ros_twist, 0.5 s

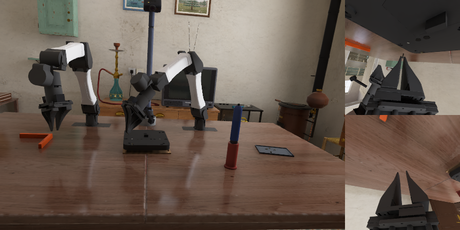R 471 -343 106, 22 18 -96, -68 74 -1, 18. L 387 -78 78, 46 -55 -70, 75 66 -2, 6. Camera 1360 -9 386, -97 11 -23, 10 99 7

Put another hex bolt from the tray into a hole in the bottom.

right_twist: {linear: {x: 0.000, y: 0.000, z: 0.000}, angular: {x: 0.00, y: 0.00, z: 0.00}}
right_gripper: {position: 0.018}
left_twist: {linear: {x: -0.015, y: -0.016, z: -0.033}, angular: {x: 0.03, y: -0.03, z: -0.07}}
left_gripper: {position: 0.005}
